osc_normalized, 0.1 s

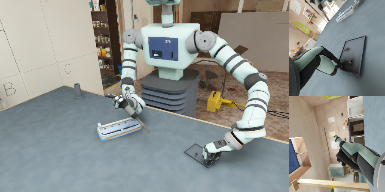R 570 57 263, 32 46 82, 94 -28 -21, 0, tips 60 78 65, 18 35 74, 4 28 68. L 497 390 14, 6 -10 -99, -53 84 -12, 0, tips 15 -35 101, 15 -44 103, 5 -38 52. Base. Camera 1032 457 549, -75 -49 -44, -52 85 -4

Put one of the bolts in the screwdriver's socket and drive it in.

[0.000, 0.000, 0.000, 0.000, 0.000, 0.000, 1.00, 0.000, 0.000, 0.000, 0.000, 0.000, 0.000, 0.000, 0.000, 0.000, 0.000, 0.000, 0.000, 0.000, 0.000, 0.000, 0.66, -0.006, 0.094, 0.016, -0.006, -0.103, 0.016, 0.000, 0.003, 0.016, 0.000, 0.000, 0.000]
